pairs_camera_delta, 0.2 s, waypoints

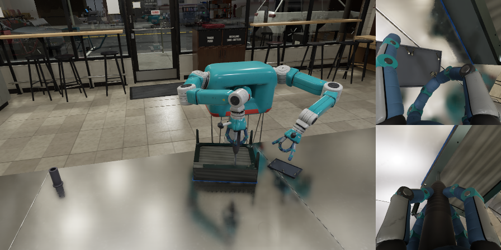R 222 77 1117, 5 89 45, 33 -44 84, 25, tips 0 -19 122, 18 0 122, 0 20 122, -19 0 122. L 487 136 1268, -52 82 26, -83 -41 -38, 0, tips 0 5 110, 75 0 122, 0 -6 110, -84 0 118. Base. Camera 793, -3 -89 -45

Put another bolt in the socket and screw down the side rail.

R: position x=+0 y=+8 z=+4 rotation rx=+0.4 ry=+0.0 rz=+0.0 grip=-15 thumb thumb_x=+1 thumb_y=+25 thumb_z=-15 index index_x=-34 index_y=+4 index_z=-25 middle middle_x=+3 middle_y=-36 middle_z=-26 ring ring_x=+32 ring_y=+4 ring_z=-22 | L: position x=-3 y=-3 z=-1 rotation rx=-4.2 ry=+6.1 rz=+4.9 thumb thumb_x=+0 thumb_y=-4 thumb_z=-3 index index_x=+1 index_y=+0 index_z=+0 middle middle_x=+0 middle_y=+7 middle_z=-5 ring ring_x=-1 ring_y=+0 ring_z=+0 | base forward=+0 left=+0 turn_left=+0.0
